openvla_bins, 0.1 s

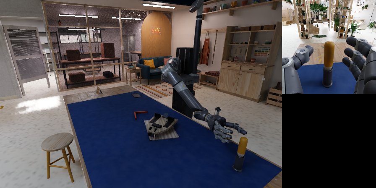R 518 218 848, 34 28 -90, -94 13 -31, 79, tips 0 -52 176, 30 50 178, 0 50 178, -30 50 178. Base. Camera 690, -2 -94 -33

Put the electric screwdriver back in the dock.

126 114 126 128 128 128 135 128 128 128 128 128 128 128 128 128 128 128 128 128 128 128
